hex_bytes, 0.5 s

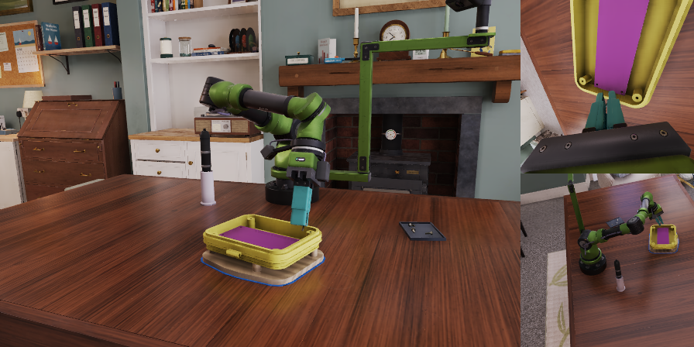R 70 248 766, -15 93 -34, 30 37 88, 8. Camera 343, 0 20 98, 100 2 0

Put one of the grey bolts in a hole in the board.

8D96EC99A71E7C29BCF02
